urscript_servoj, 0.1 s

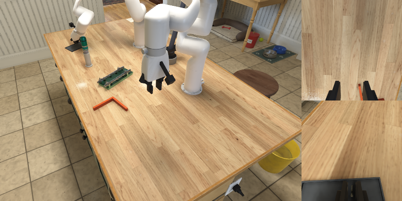R joints -35 21 14 131 -93 36 134, 506 -572 43, 20 -64 -74, -95 -30 0, 12. L joints -33 -15 7 125 2 69 67, 423 500 269, 0 0 -100, 100 7 0, 34. Camera 769 1074 771, -38 -65 -66, -87 50 0
servoj([-0.6037, 0.3611, 0.2471, 2.2927, -1.6292, 0.6228, 2.3402]) # right
rq_move(221) # right
servoj([-0.5678, -0.2602, 0.1161, 2.1902, 0.0324, 1.2073, 1.1745]) # left
rq_move(157) # left

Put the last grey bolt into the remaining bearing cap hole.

servoj([-0.6010, 0.3827, 0.2410, 2.2846, -1.6573, 0.6232, 2.3655]) # right
